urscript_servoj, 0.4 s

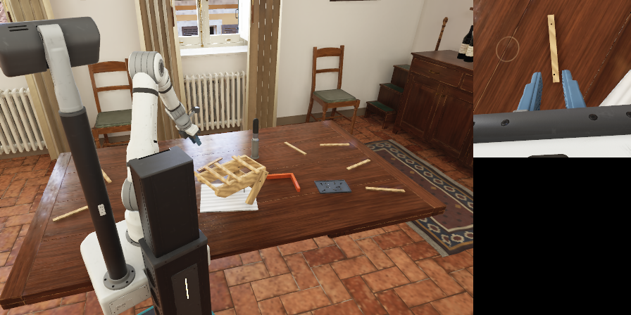R joints 40 23 115 -44 25 75, 442 -400 166, 11 -46 -88, -97 -22 0, 26. Torso joints 455. Base. Camera -782 227 874, 70 -50 -50, -58 -82 0
servoj([0.6926, 0.4098, 2.0118, -0.7601, 0.4288, 1.3057])
rq_move(195)
set_torso([0.455])
set_base([0.000, 0.000, 0.0000])

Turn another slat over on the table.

servoj([0.6633, 0.4481, 2.0896, -1.2734, 0.3844, 1.8380])
set_base([0.000, 0.000, 0.0001])
